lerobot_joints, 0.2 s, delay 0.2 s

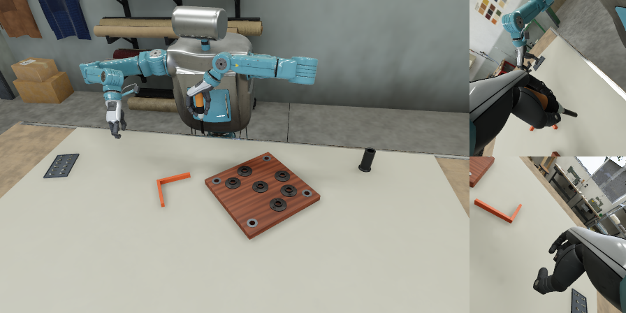R joints 88 75 -61 132 68 -75 47, 494 -280 903, 1 0 -100, 98 18 1, 23, tips 17 20 107, 17 73 107, 6 44 74. L joints 125 39 -85 128 100 -58 12, 401 25 976, 9 1 -100, -17 99 -1, 22, tips 15 -22 124, 25 -60 126, 6 -58 126. Torso joints 161. Base. Camera 1351 358 1550, -76 -16 -63, -18 98 -3
{"right_j1.pos": 88.2, "right_j2.pos": 75.0, "right_j3.pos": -61.4, "right_j4.pos": 132.2, "right_j5.pos": 67.7, "right_j6.pos": -75.5, "right_j7.pos": 46.9, "right_grip.pos": 24, "right_thumb_x.pos": 16.6, "right_thumb_y.pos": 20.4, "right_thumb_z.pos": 106.5, "right_index_x.pos": 16.7, "right_index_y.pos": 73.1, "right_index_z.pos": 107.5, "right_middle_x.pos": 6.3, "right_middle_y.pos": 43.6, "right_middle_z.pos": 74.3, "left_j1.pos": 124.9, "left_j2.pos": 38.8, "left_j3.pos": -85.5, "left_j4.pos": 127.6, "left_j5.pos": 99.9, "left_j6.pos": -57.7, "left_j7.pos": 11.6, "left_grip.pos": 23, "left_thumb_x.pos": 14.8, "left_thumb_y.pos": -22.2, "left_thumb_z.pos": 124.3, "left_index_x.pos": 24.6, "left_index_y.pos": -60.1, "left_index_z.pos": 125.9, "left_middle_x.pos": 5.9, "left_middle_y.pos": -58.2, "left_middle_z.pos": 125.8, "t1.pos": 160.7, "forward.pos": 0.0, "left.pos": 0.0, "turn_left.pos": 0.0}

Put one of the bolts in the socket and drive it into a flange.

{"right_j1.pos": 88.2, "right_j2.pos": 74.9, "right_j3.pos": -61.4, "right_j4.pos": 132.3, "right_j5.pos": 67.5, "right_j6.pos": -75.6, "right_j7.pos": 47.0, "right_grip.pos": 24, "right_thumb_x.pos": 16.2, "right_thumb_y.pos": 20.7, "right_thumb_z.pos": 106.5, "right_index_x.pos": 16.7, "right_index_y.pos": 73.2, "right_index_z.pos": 107.4, "right_middle_x.pos": 6.3, "right_middle_y.pos": 43.6, "right_middle_z.pos": 74.4, "left_j1.pos": 125.0, "left_j2.pos": 38.9, "left_j3.pos": -85.4, "left_j4.pos": 127.6, "left_j5.pos": 100.1, "left_j6.pos": -57.8, "left_j7.pos": 11.5, "left_grip.pos": 8, "left_thumb_x.pos": 15.8, "left_thumb_y.pos": -34.3, "left_thumb_z.pos": 121.7, "left_index_x.pos": 23.1, "left_index_y.pos": -52.9, "left_index_z.pos": 123.7, "left_middle_x.pos": 5.8, "left_middle_y.pos": -54.2, "left_middle_z.pos": 124.3, "t1.pos": 160.8, "forward.pos": 0.0, "left.pos": -78.2, "turn_left.pos": 0.0}
